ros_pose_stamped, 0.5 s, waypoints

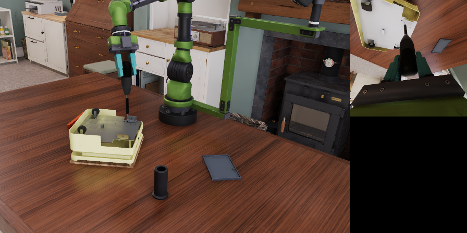R 312 21 1033, 15 38 -91, -92 39 1, 37. Camera 1057 870 1362, -70 -59 -40, -66 75 5
pose: {position: {x: 0.3118, y: 0.0206, z: 1.0330}, orientation: {x: -0.541, y: 0.814, z: 0.120, w: 0.174}}
gripper: {position: 0.0369}

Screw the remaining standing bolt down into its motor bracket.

pose: {position: {x: 0.3162, y: 0.0305, z: 1.0202}, orientation: {x: -0.543, y: 0.818, z: 0.109, w: 0.155}}
gripper: {position: 0.0000}
